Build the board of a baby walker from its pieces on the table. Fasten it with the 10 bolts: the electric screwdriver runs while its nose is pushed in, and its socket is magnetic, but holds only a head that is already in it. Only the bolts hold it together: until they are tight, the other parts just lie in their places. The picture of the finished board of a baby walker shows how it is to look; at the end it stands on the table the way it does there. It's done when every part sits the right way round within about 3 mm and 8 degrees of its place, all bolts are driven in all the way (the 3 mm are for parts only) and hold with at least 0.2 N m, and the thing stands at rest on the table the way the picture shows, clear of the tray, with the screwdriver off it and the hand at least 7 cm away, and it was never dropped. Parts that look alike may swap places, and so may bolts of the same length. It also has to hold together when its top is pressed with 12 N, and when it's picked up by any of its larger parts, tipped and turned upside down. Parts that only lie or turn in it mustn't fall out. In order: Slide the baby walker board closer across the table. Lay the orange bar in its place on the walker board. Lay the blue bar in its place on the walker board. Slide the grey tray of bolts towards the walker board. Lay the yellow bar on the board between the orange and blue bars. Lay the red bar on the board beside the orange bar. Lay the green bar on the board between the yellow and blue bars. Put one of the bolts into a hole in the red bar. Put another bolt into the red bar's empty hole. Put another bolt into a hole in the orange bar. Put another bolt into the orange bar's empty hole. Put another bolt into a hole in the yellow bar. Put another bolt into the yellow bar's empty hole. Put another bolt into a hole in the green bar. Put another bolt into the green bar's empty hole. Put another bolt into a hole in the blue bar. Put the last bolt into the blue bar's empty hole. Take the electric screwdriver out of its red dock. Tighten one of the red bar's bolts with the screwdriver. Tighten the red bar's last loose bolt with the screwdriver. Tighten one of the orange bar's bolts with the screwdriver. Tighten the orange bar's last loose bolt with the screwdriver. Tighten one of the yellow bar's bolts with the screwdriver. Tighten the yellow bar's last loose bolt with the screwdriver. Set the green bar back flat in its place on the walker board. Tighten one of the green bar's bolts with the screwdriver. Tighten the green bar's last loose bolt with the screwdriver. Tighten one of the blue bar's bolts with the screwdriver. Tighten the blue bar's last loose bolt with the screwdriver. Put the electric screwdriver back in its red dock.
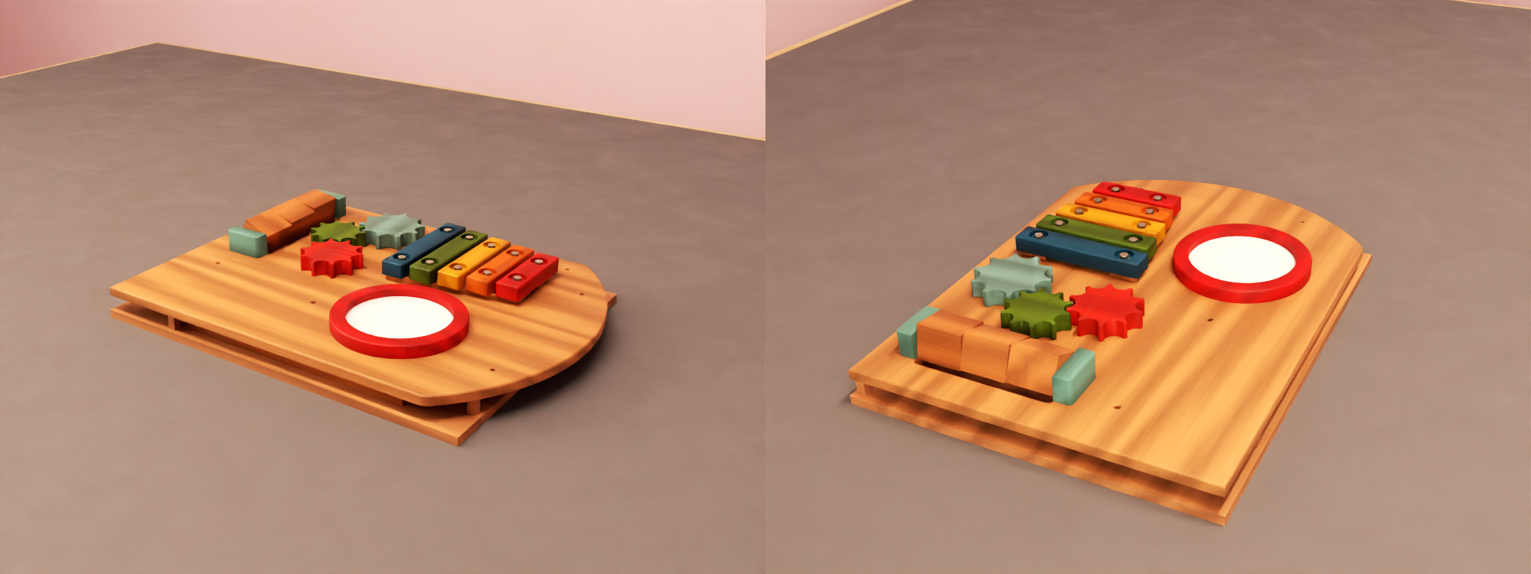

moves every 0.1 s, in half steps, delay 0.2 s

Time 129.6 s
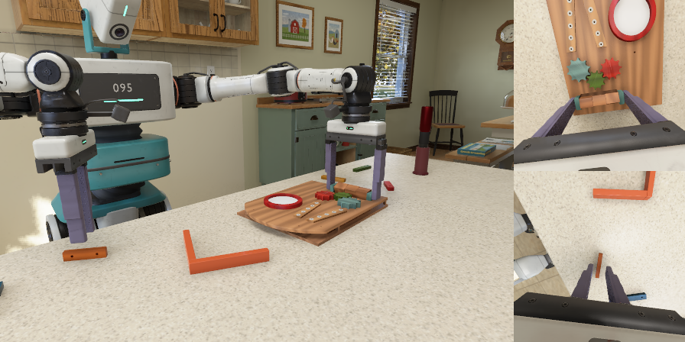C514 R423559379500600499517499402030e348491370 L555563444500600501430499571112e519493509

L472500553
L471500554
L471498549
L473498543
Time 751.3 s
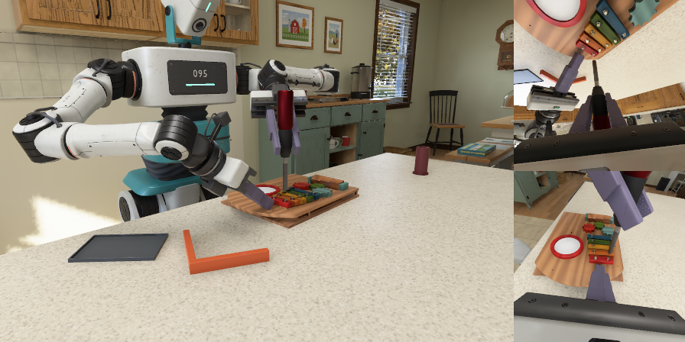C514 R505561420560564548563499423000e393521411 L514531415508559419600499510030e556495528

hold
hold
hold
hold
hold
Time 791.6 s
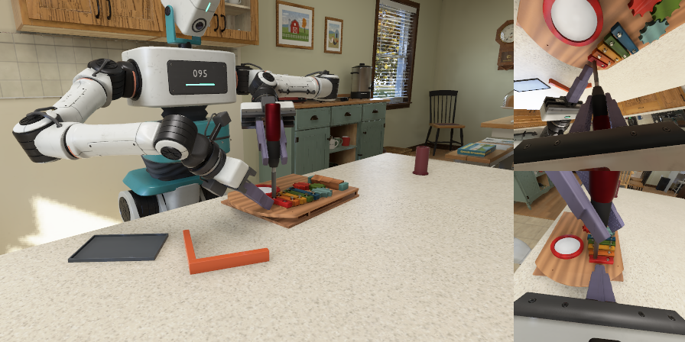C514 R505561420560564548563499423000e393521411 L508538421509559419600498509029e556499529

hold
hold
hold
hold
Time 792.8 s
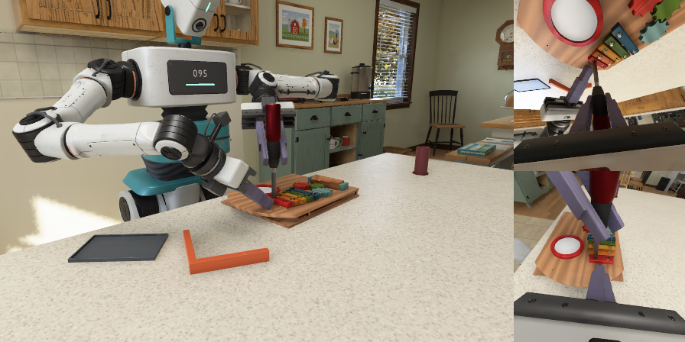C514 R505561420560564548563499423000e393521411 L508538421508559419600499509029e556500529

hold
hold
L501508498
hold
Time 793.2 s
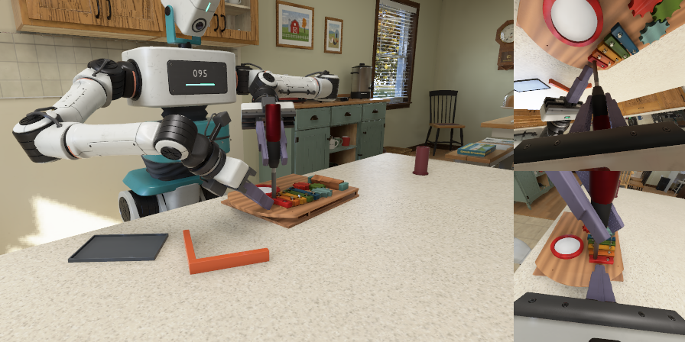C514 R505561420560564548563499423000e393521411 L508538421508558419600499509029e556500529

hold
hold
hold
hold
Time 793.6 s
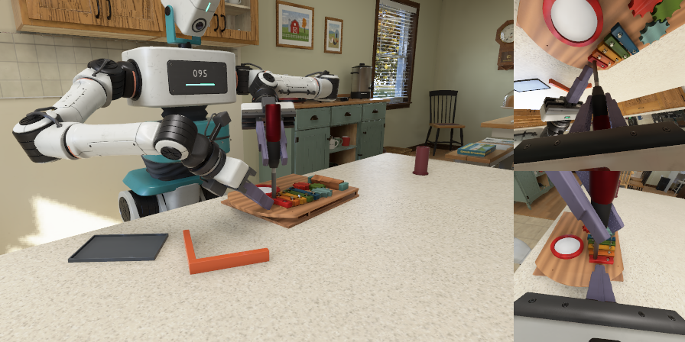C514 R505561420560564548563499423000e393521411 L508538421508558419600499509029e556500529

hold
hold
hold
hold
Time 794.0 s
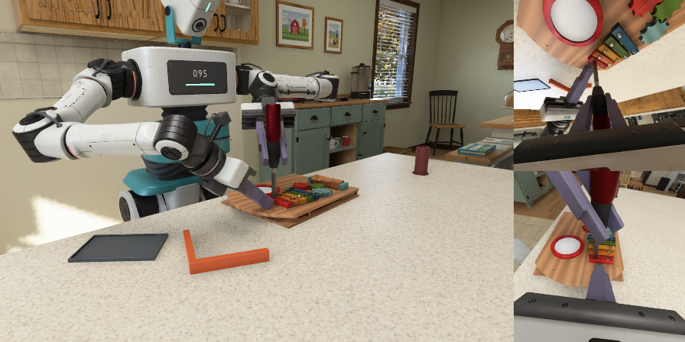C514 R505561420560564548563499423000e393521411 L508538421508558419600499509029e556500529

hold
L500504500
L500498500
L498494499
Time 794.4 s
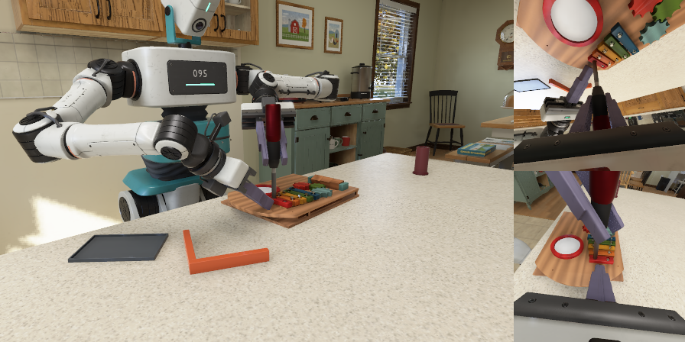C514 R505561420560564548564499423000e393521411 L508538421508558419600499509029e556500529

L498490499
hold
L499490502
L502500501
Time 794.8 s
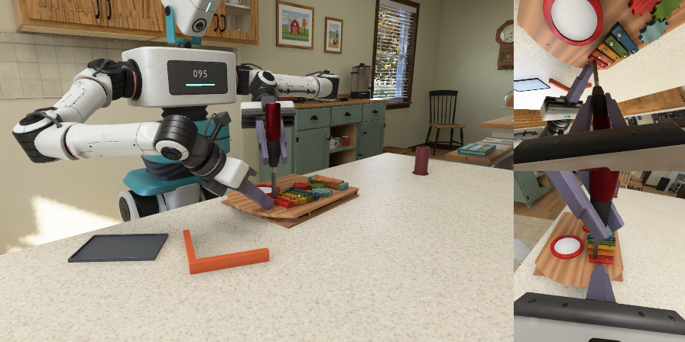C514 R505561420560564548564499423000e393521411 L508537421508558419600499509029e556499529

L503504500
L500506500
L500506500
hold
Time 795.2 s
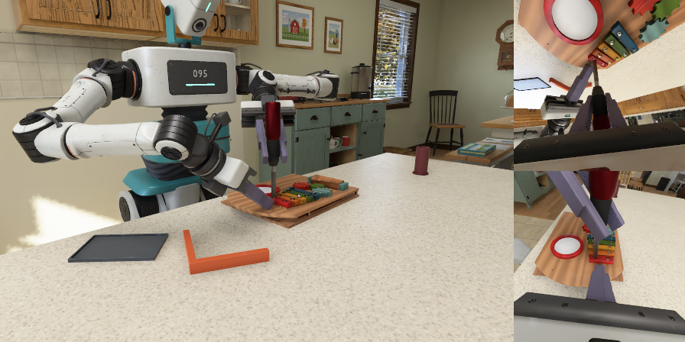C514 R505561420560564548564499423000e393521411 L508537421508558419600499509029e556499529

L500504500
hold
hold
L501504498
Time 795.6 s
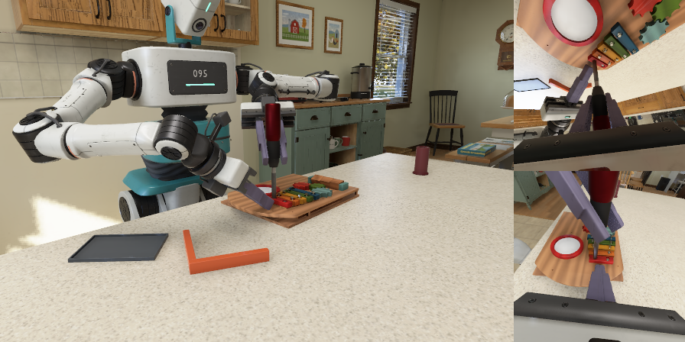C514 R505561420560564548563499423000e393521411 L508538421508558419600499509029e556500529

hold
L501506498
hold
hold
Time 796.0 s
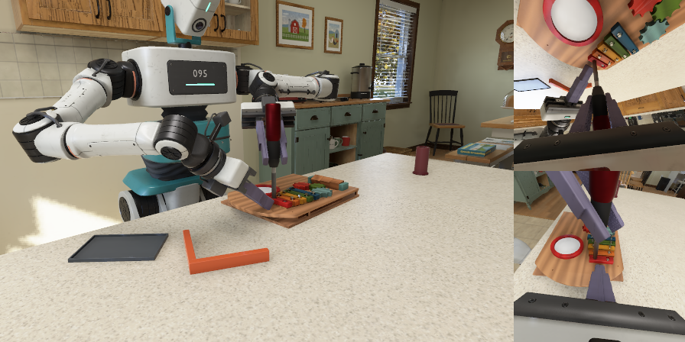C514 R505561420560564548563499423000e393521411 L508538421508558419600499509029e556500529

hold
L501506498
hold
L501508498
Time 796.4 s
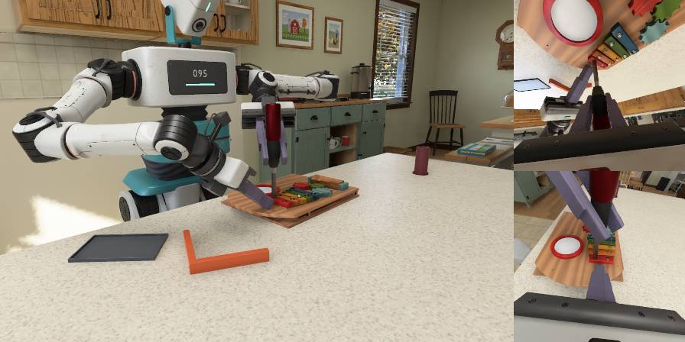C514 R505561420560564548563499423000e393521411 L508538421508558419600499509029e556500529

hold
hold
L501508498
hold
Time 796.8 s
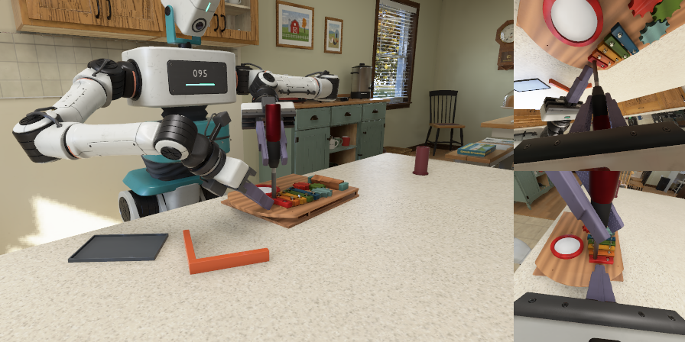C514 R505561420560564548563499423000e393521411 L508538421508558419600499509029e556500529

hold
hold
hold
hold
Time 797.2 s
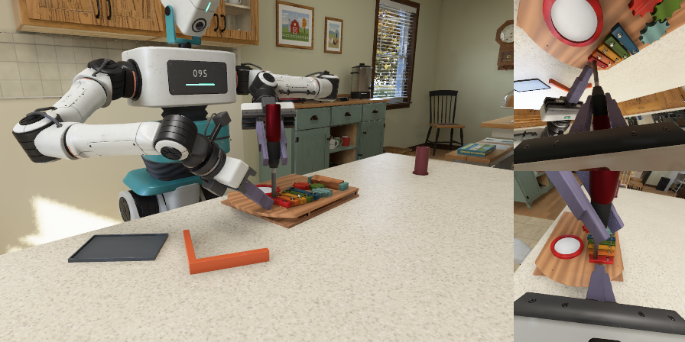C514 R505561420560564548563499423000e393521411 L508538421508558419600499509029e556500529

hold
hold
hold
L501510498
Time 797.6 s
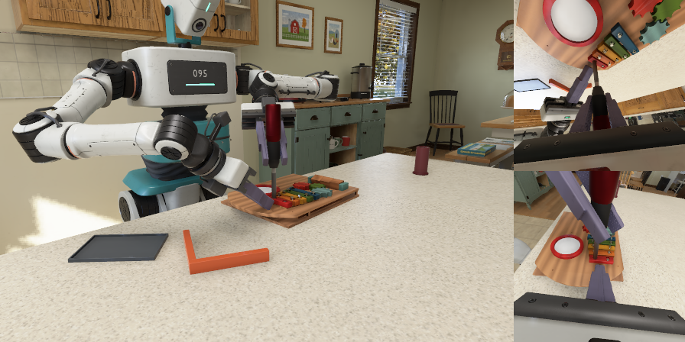C514 R505561420560564548563499423000e393521411 L508538421508558419600499509029e556500529

hold
hold
L500508497
hold
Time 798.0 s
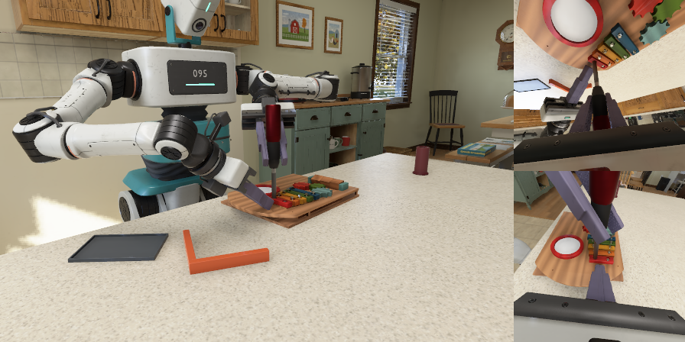C514 R505561420560564548563499423000e393521411 L508538421508558419600499509029e556500529

L501508498
hold
hold
hold
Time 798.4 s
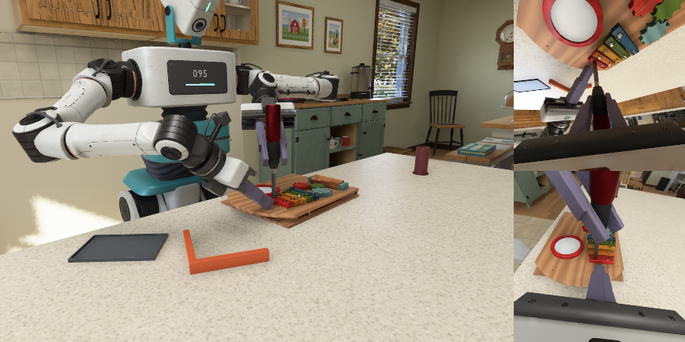C514 R505561420560564548563499423000e393521411 L508538421508558419600499509029e556500529

L501510498
hold
hold
L500510500
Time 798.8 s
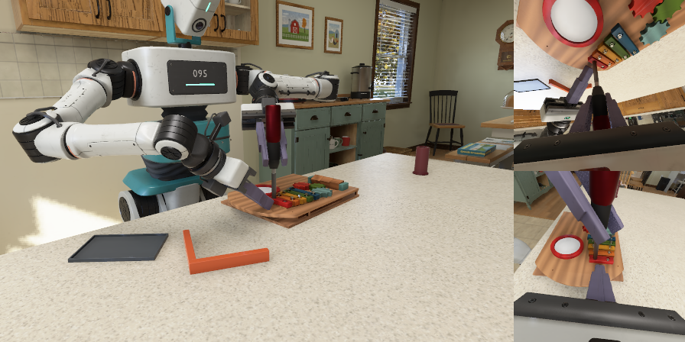C514 R505561420560564548563499423000e393521411 L508539421508558419600499509029e556500529

hold
hold
hold
hold
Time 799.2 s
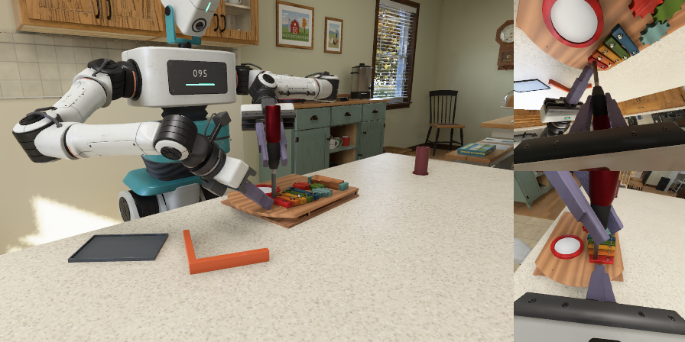C514 R505561420560564548563499423000e393521411 L508539421508558419600499509029e556500529

L501508498
hold
hold
L500510500
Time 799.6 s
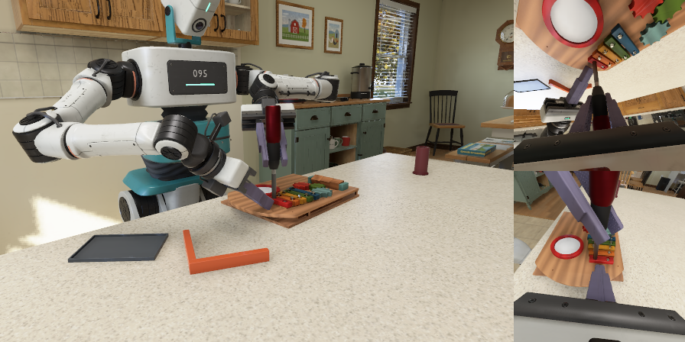C514 R505561420560564548563499423000e393521411 L508539421509558419600499510029e556500529

hold
hold
hold
hold
L500510500
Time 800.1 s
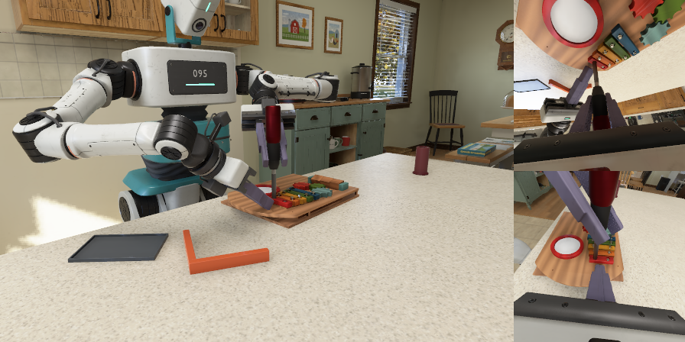C514 R505561420560564548563499423000e393521411 L508539421508558419600499509029e556500529

hold
L500512500
hold
hold
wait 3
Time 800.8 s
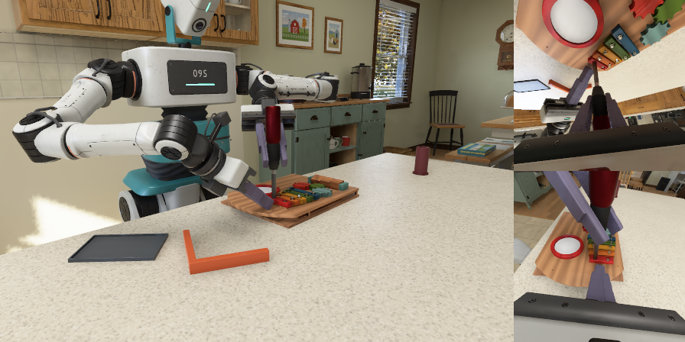C514 R505561420560564548563499423000e393521411 L508539421508558419600499509029e556501529

hold
hold
hold
hold
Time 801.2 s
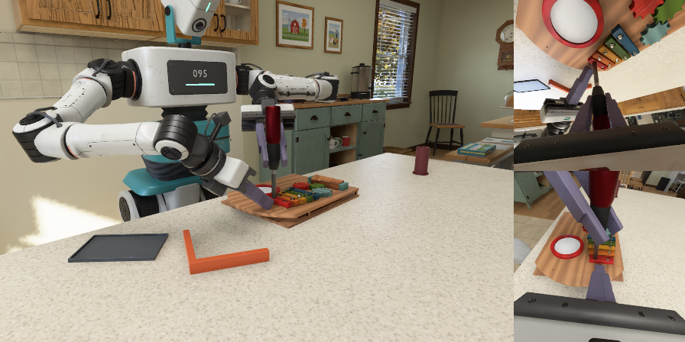C514 R505561420560564548563499423000e393521411 L508539421508558419600498509029e556501529

hold
hold
hold
hold
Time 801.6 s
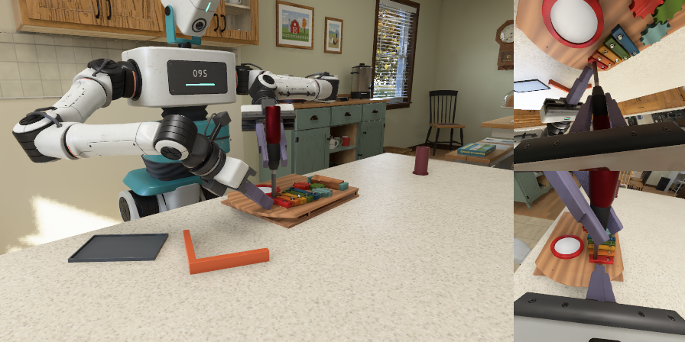C514 R505561420560564548563499423000e393521411 L508539421508558419600498509029e556501529

hold
hold
hold
hold
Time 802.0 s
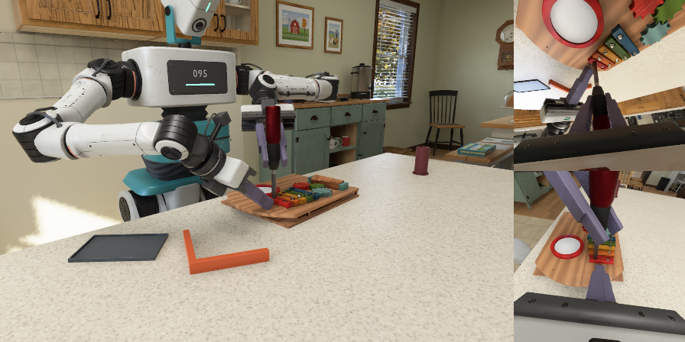C514 R505561420560564548563499423000e393521411 L508539421508558419600498509029e556501529

hold
hold
hold
hold
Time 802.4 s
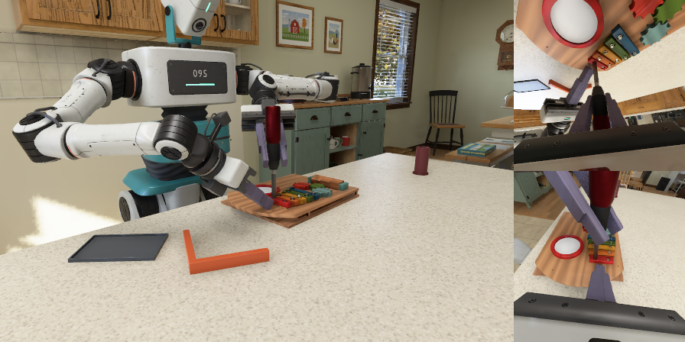C514 R505561420560564548563499423000e393521411 L508539421508558419600498509029e556501529

hold
hold
hold
hold
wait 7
